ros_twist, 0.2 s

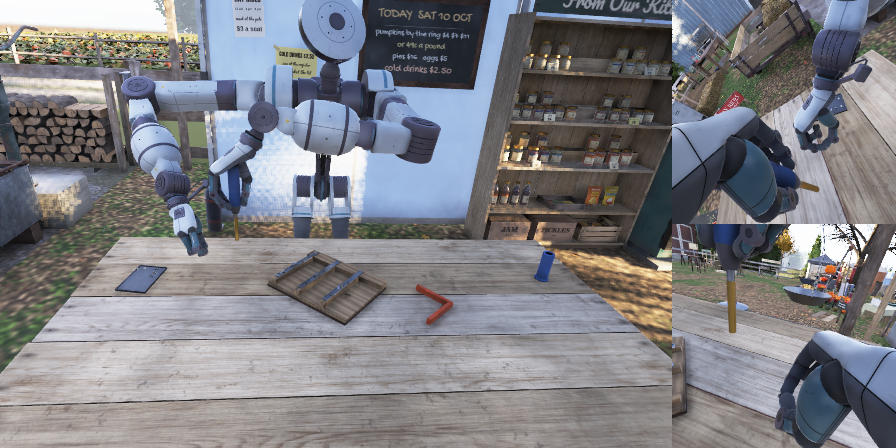R 574 -400 123, 13 41 -90, 99 2 15, 0, tips 24 50 133, 28 66 135, 9 55 83. L 605 -298 314, 10 12 -99, -22 97 10, 22, tips 21 -31 153, 34 -74 154, 9 -73 154. Base. Camera 1658 -118 750, -90 10 -43, 9 100 5

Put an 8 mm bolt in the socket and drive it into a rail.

right_twist: {linear: {x: 0.015, y: 0.053, z: 0.012}, angular: {x: 0.68, y: 0.00, z: -0.22}}
right_gripper: {position: 0.000}
right_thumb: {thumb_x: 0.000, thumb_y: 0.000, thumb_z: 0.000}
right_index: {index_x: 0.000, index_y: 0.000, index_z: 0.000}
right_middle: {middle_x: 0.000, middle_y: 0.000, middle_z: 0.000}
left_twist: {linear: {x: 0.000, y: 0.000, z: 0.000}, angular: {x: 0.00, y: 0.00, z: 0.00}}
left_gripper: {position: 0.007}
left_thumb: {thumb_x: 0.000, thumb_y: 0.000, thumb_z: 0.000}
left_index: {index_x: 0.000, index_y: 0.000, index_z: 0.000}
left_middle: {middle_x: 0.000, middle_y: 0.000, middle_z: 0.000}
cmd_vel: {linear: {x: 0.000, y: 0.000}, angular: {z: 0.00}}
